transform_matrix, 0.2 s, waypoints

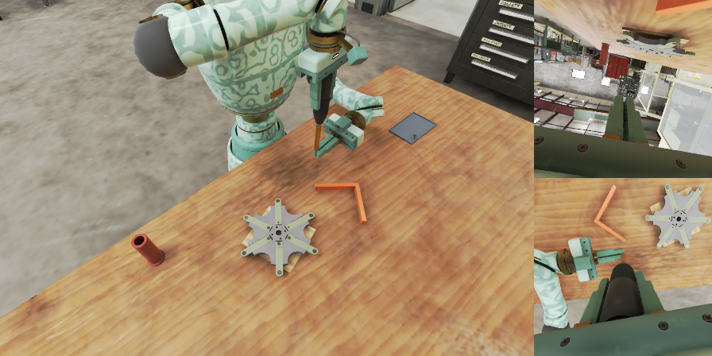R 462 -117 324, 3 0 -100, 10 -100 0, 35. L 461 -106 140, -1 -99 -17, 100 -1 0, 3. Base. Camera 807 -522 712, -51 34 -79, 63 77 -7
right matrix: 0.995 0.097 0.030 0.462 0.097 -0.995 0.003 -0.117 0.030 0.000 -1.000 0.324; gripper: 0.035
left matrix: 0.000 1.000 -0.006 0.461 0.172 -0.006 -0.985 -0.106 -0.985 -0.001 -0.172 0.140; gripper: 0.003
base: 0.000 0.000 0.000

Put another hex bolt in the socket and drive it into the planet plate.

right matrix: 0.995 0.101 0.027 0.462 0.101 -0.995 0.000 -0.117 0.027 0.002 -1.000 0.325; gripper: 0.025
left matrix: -0.001 1.000 -0.006 0.461 0.171 -0.005 -0.985 -0.107 -0.985 -0.002 -0.171 0.145; gripper: 0.000
base: 0.000 0.001 0.000
